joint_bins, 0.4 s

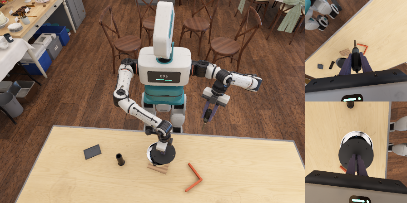R joints 98 1 -96 59 99 -89 -17, 534 17 979, 0 0 -100, -96 27 0, 7. L joints 96 64 -57 121 104 -105 31, 394 250 1146, 27 -16 -95, 50 87 -1, 30. Torso joints 379. Base. Camera 1013 21 2026, -63 -7 -77, -8 100 -3

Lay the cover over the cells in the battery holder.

127 129 128 129 127 129 128 9 128 128 128 128 128 128 128 0 128 128 128 128
